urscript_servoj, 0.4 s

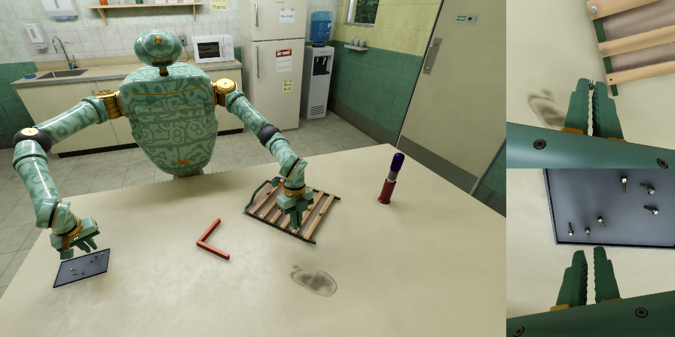R joints 100 39 -114 69 -103 96 -23, 543 -314 46, -26 0 -97, 35 -93 -9, 9. L joints 70 28 -36 54 78 -111 56, 670 363 81, 18 4 -98, -22 98 0, 6. Torso joints 258. Base. Camera 1193 99 692, -81 19 -55, 25 97 -3
servoj([1.7433, 0.6725, -1.9925, 1.1990, -1.8003, 1.6676, -0.4095]) # right
rq_move(234) # right
servoj([1.2292, 0.4965, -0.6226, 0.9464, 1.3560, -1.9286, 0.9858]) # left
rq_move(241) # left
set_torso([0.258])
set_base([0.000, 0.000, 0.0000])

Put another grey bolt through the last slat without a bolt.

servoj([1.7311, 0.6714, -1.9919, 1.1966, -1.8036, 1.6537, -0.4045]) # right
rq_move(233) # right
servoj([1.2817, 0.4544, -0.6370, 0.7127, 1.2241, -1.7737, 1.0343]) # left
rq_move(244) # left
set_base([0.000, 0.000, 0.0001])
